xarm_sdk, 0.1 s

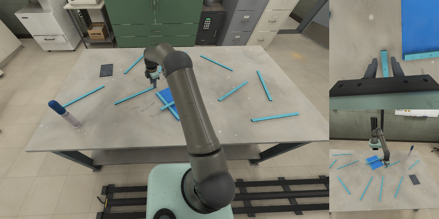R 668 216 40, 0 0 -100, -87 -50 0, 34. Base. Camera 5 149 670, 57 -1 -82, -2 -100 0
arm.set_servo_cartesian([667.5, 216.1, 40.0, -179.8, 0.2, -60.0])
arm.set_gripper_position(266)
base.move(0.0, 0.0, 0.0)

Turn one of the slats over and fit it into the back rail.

arm.set_servo_cartesian([657.8, 233.5, 44.3, -179.9, 0.1, -59.9])
